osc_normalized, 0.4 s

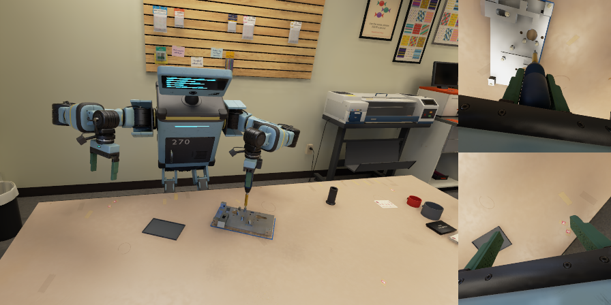R 454 -382 232, 12 -12 -98, -71 -70 0, 110. L 502 207 174, 0 -1 -100, -87 49 0, 34. Base. Camera 1467 -184 731, -89 27 -38, 26 96 7

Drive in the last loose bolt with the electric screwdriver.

[0.000, 0.000, 0.000, 0.000, 0.000, 0.000, -1.00, -0.001, 0.002, -0.013, 0.000, 0.000, 0.000, 1.00, 0.000, 0.000, 0.000]
